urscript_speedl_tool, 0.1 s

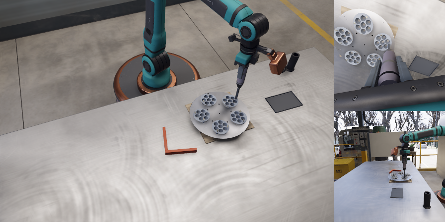R 318 842 882, 2 100 -2, 60 0 80, 32. Base. Camera 1046, 0 78 63, 100 0 0

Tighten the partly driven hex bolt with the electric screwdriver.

speedl(in_tool([0.000, 0.000, 0.000, 0.00, 0.00, 0.00]), a=5)
rq_move(254)
set_base([0.000, 0.000, 0.00])
